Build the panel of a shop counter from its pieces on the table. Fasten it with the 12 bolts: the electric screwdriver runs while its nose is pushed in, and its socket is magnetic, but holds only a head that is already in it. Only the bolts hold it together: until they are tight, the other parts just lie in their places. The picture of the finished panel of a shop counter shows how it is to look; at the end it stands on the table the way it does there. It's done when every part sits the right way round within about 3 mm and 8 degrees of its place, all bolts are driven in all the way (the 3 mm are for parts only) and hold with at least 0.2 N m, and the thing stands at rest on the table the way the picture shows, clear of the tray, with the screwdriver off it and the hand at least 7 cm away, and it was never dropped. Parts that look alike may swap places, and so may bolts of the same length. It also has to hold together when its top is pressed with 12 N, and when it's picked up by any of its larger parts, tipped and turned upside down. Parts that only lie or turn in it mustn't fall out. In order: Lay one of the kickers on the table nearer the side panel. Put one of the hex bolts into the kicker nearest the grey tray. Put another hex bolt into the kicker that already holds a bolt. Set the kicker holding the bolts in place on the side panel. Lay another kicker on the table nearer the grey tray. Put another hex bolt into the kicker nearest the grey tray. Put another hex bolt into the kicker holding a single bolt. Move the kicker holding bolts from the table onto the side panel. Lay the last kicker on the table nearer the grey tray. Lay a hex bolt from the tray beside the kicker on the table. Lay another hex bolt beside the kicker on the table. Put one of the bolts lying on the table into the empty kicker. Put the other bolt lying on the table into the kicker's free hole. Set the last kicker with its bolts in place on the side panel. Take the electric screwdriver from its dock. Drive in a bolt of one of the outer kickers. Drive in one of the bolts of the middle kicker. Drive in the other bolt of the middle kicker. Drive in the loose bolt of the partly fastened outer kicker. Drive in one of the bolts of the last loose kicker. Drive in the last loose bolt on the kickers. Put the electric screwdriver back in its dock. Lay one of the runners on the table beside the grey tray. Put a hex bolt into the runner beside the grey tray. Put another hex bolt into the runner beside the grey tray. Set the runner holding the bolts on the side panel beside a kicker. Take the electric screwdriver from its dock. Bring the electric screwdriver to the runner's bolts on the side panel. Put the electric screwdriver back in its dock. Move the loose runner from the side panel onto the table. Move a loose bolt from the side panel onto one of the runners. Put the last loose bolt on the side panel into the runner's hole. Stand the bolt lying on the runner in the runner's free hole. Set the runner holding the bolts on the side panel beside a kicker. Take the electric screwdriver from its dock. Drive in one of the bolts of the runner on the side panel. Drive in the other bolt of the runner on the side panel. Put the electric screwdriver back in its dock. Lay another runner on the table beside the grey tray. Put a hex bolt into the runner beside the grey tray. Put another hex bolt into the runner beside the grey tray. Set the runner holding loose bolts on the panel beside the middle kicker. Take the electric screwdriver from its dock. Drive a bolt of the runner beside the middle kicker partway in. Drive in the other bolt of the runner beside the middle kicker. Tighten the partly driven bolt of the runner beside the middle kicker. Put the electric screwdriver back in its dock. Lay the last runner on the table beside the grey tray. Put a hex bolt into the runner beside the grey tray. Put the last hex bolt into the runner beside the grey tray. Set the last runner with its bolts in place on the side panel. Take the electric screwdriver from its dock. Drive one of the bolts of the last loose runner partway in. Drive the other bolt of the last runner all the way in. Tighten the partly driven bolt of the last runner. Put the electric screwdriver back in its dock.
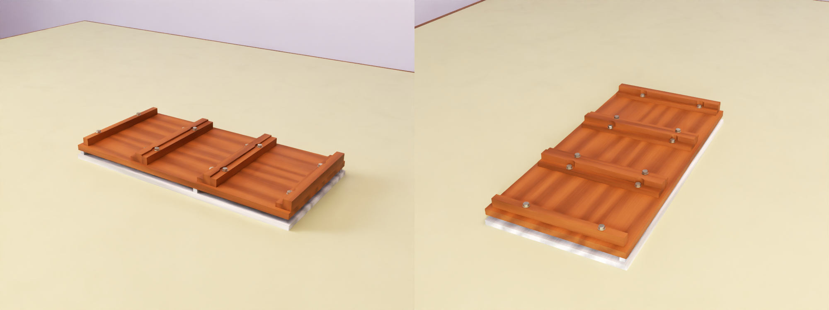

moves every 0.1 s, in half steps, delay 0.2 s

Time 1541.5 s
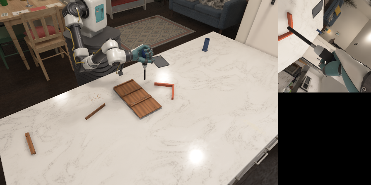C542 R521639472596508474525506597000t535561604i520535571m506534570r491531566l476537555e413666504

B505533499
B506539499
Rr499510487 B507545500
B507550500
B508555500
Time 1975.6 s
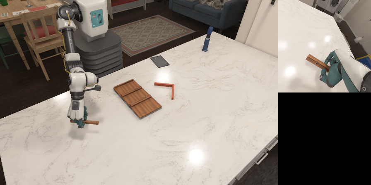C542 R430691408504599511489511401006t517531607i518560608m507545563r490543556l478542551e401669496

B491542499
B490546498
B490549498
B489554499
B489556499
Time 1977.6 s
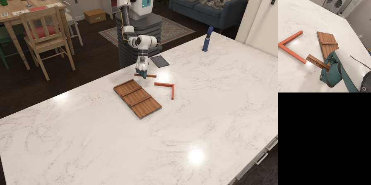C542 R511691507504599510486511402006t517531607i518560608m507545563r490543556l478542551e484669596

B486569498
B486568498
B486566498
B486565498
B487563498
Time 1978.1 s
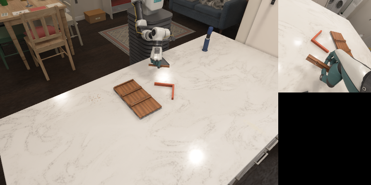C542 R535691535505599510486511402006t517531607i518560608m507545563r490543556l478542551e508669624

B488559498
B489558498
B489554499
B490551499
B490548498
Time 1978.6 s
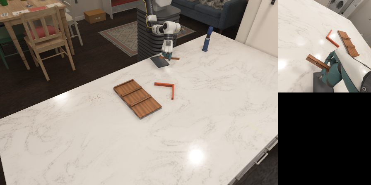C542 R555691558505599510485511402006t517531607i518560608m507545563r490543556l478542551e528669648

B491544498
B492540499
B493537499
B493532499
B494527499
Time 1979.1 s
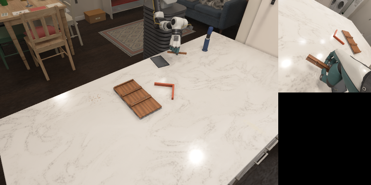C542 R570691575505599510485511402006t517531607i518560608m507545563r490543556l478542551e544669665

B495523499
B496520499
B497515500
B498511500
B499506500
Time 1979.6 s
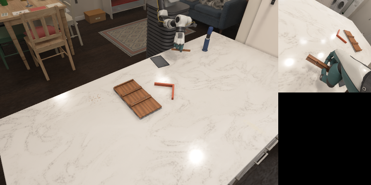C542 R578691584505599510484511402006t517531607i518560608m507545563r490543556l478542551e551669674

hold
hold
hold
hold
hold
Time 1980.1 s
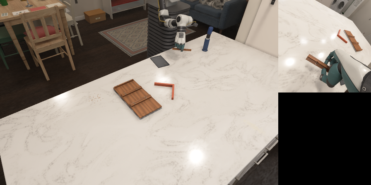C542 R578691585505599510484511402006t517531607i518560608m507545563r490543556l478542551e552669675

hold
hold
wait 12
R502498504
R501506506
R500518509
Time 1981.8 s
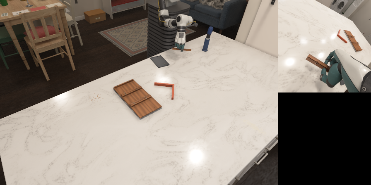C542 R578691585505599510484511402006t517531607i518560608m507545563r490543556l478542551e553669675

R500534509500498500500
R501546511
R501556513500498500500
R502554510
R501542506
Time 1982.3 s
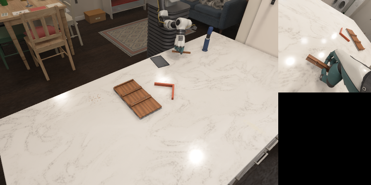C542 R578701587505599511485511402006t517531607i518560608m507545563r490543556l478542551e551672679

R500528504
R499516503
R500510504
R499504503
hold
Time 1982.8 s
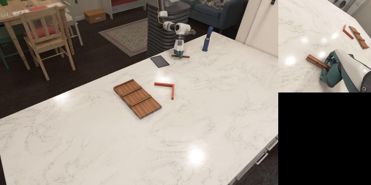C542 R578709588505599510486511402006t517531607i518560608m507545563r490543556l478542551e551674681

R501498502
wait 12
Rt500502498i501497499
Rt500501500i500499500
Rt500498500i500502500
Rt500497500
hold
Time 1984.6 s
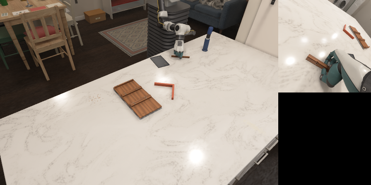C542 R578709588505599510486511402007t517531607i518561608m507545563r490543556l478542551e551674681

Rt500499500
Rt500498500i499505500
hold
R499494503t500498500i499507500m500499503r500498502l500499502
R500490504i499505500m500499506r500499504l500499503
R496482502i499502500r500497504l501497504
